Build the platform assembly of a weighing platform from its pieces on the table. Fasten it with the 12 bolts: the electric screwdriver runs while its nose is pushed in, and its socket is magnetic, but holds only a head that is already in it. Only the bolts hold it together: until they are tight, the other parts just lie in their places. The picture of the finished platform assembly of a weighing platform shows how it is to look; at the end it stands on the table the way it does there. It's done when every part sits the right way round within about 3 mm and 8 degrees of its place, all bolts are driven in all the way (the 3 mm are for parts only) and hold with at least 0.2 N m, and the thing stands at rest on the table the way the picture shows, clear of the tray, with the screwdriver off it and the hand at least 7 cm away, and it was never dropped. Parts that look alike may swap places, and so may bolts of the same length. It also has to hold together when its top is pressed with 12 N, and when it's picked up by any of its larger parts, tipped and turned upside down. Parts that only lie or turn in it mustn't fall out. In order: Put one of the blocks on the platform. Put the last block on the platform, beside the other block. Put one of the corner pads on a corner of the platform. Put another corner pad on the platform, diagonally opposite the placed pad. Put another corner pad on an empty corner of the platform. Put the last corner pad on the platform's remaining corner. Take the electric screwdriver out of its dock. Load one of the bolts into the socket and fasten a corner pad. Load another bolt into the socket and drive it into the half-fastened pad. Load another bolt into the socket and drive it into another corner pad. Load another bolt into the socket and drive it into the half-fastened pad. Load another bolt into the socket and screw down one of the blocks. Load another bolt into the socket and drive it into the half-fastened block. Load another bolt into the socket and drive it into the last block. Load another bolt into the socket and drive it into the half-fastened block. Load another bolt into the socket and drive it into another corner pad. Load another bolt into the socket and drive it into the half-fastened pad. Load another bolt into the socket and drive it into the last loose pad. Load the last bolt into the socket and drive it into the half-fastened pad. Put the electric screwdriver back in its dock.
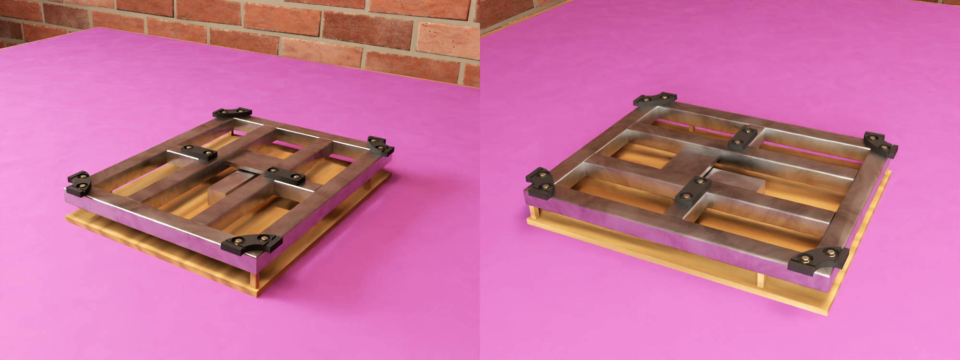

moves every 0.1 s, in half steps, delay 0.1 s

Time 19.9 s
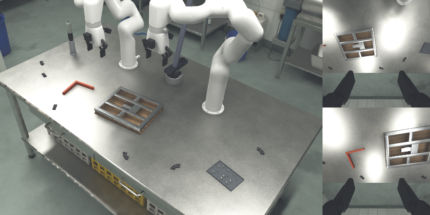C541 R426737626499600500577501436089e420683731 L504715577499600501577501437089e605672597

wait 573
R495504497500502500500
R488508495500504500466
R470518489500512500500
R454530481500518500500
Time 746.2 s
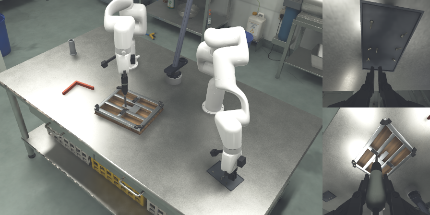C541 R463750586501600498485502599031e459672692 L590799479515598486565501576008e572680571

R491510498 L480520526499482498500
R496508501 L488520516499488498500
R498504501 L492518508
R500502500 L497512503
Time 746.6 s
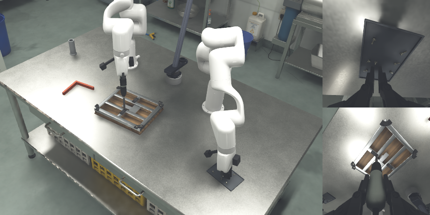C541 R462752586501600499485501599031e459672692 L587804484517598488556501583008e569680572

R500502500 L498510499
R500504500 L501508498
L499506498
hold
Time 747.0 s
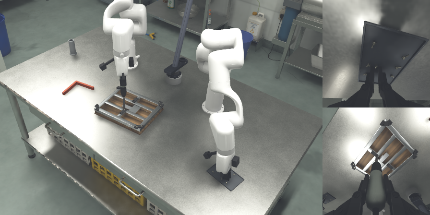C541 R462753586501600499485502599031e459672692 L586806484517598488556501583008e568681570

L502504499
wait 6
L502506499
hold
hold
L500506500500500500495
hold
hold
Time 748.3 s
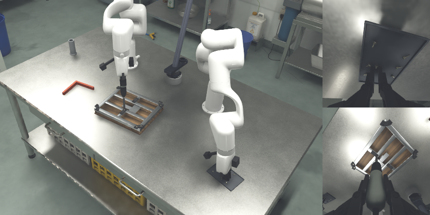C541 R462753586501600499485502599031e459672692 L586806484516598488556501583008e568681570

hold
L501506502
hold
hold
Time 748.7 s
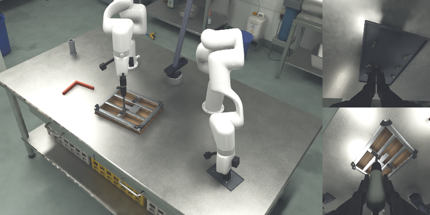C541 R462753586501600499485502599031e459672692 L587806484516598488556501583002e568682570

hold
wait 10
R501502502
R502496501 L501502502
R502492501 L499494502
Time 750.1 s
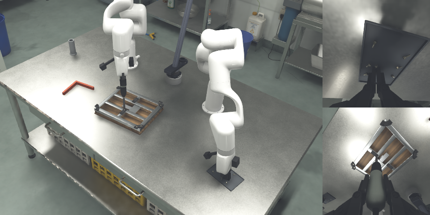C541 R462753586501600498485502599031e459672692 L587806484516598488556501583002e568681570

R502492499 L495482505501500502500
L488470509503500503500
R499498498 L476470525511500510500
R499502498 L455476543517502516500
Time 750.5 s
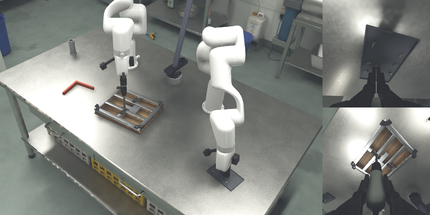C541 R462752586501600499485501599031e459672692 L585802486514598490556501583002e570680573

R500504500 L442478556522504521500
R500506500 L433480567525504524500
L429482570525504526500
L428484573526504528500
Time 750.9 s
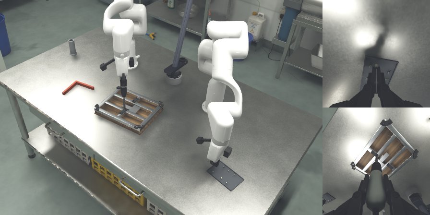C541 R462753586501600498485502599031e459672692 L572797498498600505559497581002e575675579

L428486573526504528500
L429490570526504528500
L426492571526504530500
L427494571526504530500
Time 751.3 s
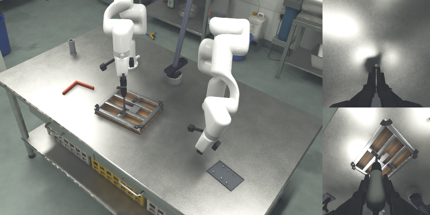C541 R462753586501600498485502599031e459672691 L556794514478595524562495578002e577673584

L427496571526504530500
L426500571526504530500
L427504571525502531500e482508486
L428506573525502531500
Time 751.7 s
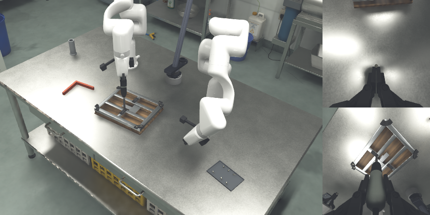C541 R462753586501600498485502599031e459672691 L541794529460582541566495575002e577674583

L428510574525502531500
L428512574525502533500
L428516574525502531500
L435514567522500529500
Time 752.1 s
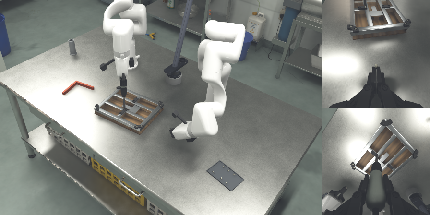C541 R462753586501600498485502599031e459672691 L525796545444562555568496573002e572676579

L438514564520500528500
L451514550517500525500
L466508536511500518500
L484504517506498509500
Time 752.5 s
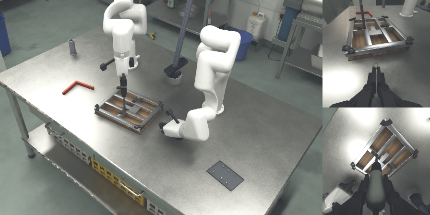C541 R462753586501600498485502599031e459672692 L513799557435543563570499572002e567681572

hold
hold
hold
L500500500
hold
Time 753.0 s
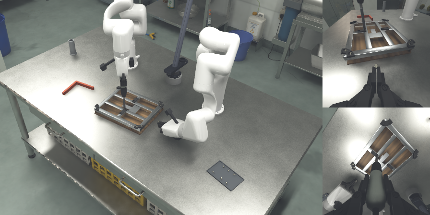C541 R462753586501600498485502599031e459672691 L511799558434540563569500572002e566682571

hold
R500500500
R500504500
R501506502
R501508502
R502508499
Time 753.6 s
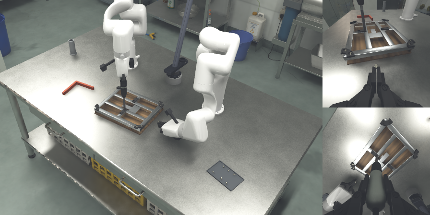C541 R462754586501600498485502599031e459672691 L511799558434540563569500572002e566682571

R502512499
R502516501
R502518501
R501518502
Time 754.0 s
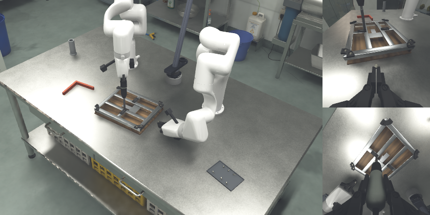C541 R462755586500600499485501599031e459672691 L511799558434540563569500572002e566682571

hold
R501516502
hold
hold
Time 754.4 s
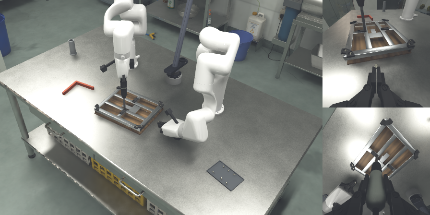C541 R462755586500600499485501599031e459672691 L511799558434540563569500572002e566682571

hold
R501516502
hold
hold
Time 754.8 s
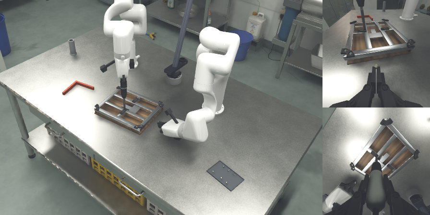C541 R462755586500600499485501599031e459672691 L511799558434540563569500572002e566682571

hold
hold
hold
hold
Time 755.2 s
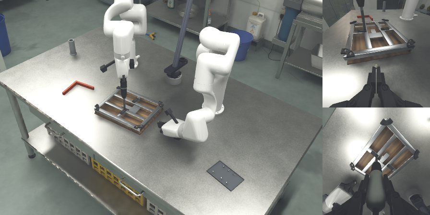C541 R462755586500600499485501599031e459672691 L511799558434540563569500572002e566682571

hold
hold
R500514500
hold
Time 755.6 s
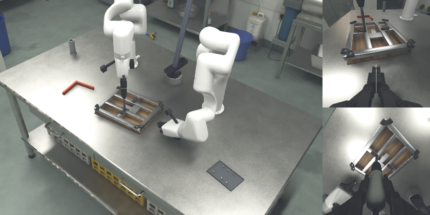C541 R462756586500600499485501599031e459672691 L511799558434540563569500572002e566682571

hold
hold
hold
hold
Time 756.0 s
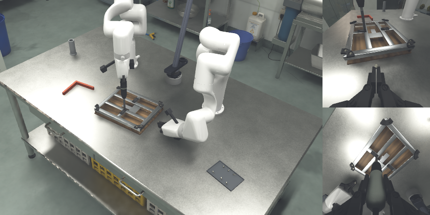C541 R462756586500600499485501599031e459672690 L511799558434540563569500572002e566682571

R502514501
hold
hold
R500514500
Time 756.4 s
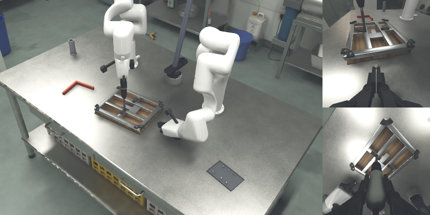C541 R462756586500600499485501599031e459672690 L511799558434540563569500572002e566682571

hold
hold
hold
hold
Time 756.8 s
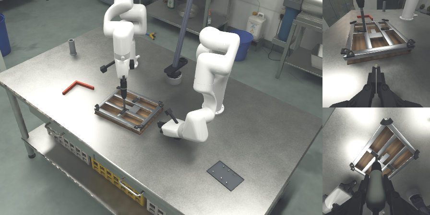C541 R462756586500600499485501599031e459672690 L511799558434540563569500572002e566682571

R501514502
hold
R501512502
hold
